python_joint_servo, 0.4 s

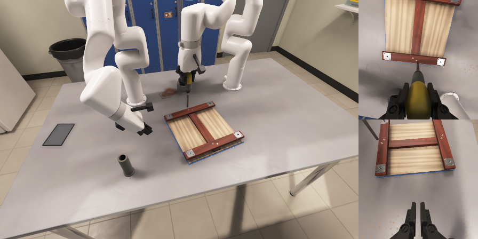R joints 0 0 -8 138 38 58 -128, 445 -279 127, -5 54 -84, 100 9 -1, 8. L joints 52 -10 8 125 3 64 77, 265 -44 242, 0 -2 -100, 31 -95 2, 34. Camera 940 -231 658, -69 14 -71, 22 98 -2
right.servo_j([0.004, -0.008, -0.143, 2.410, 0.667, 1.005, -2.243])
right.gripper.move(0.008)
left.servo_j([0.910, -0.168, 0.144, 2.183, 0.045, 1.110, 1.348])
left.gripper.move(0.034)

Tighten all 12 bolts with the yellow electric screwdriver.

right.servo_j([0.004, -0.009, -0.143, 2.410, 0.666, 1.004, -2.242])
right.gripper.move(0.009)
left.servo_j([0.905, -0.175, 0.143, 2.236, 0.045, 1.066, 1.341])
left.gripper.move(0.000)
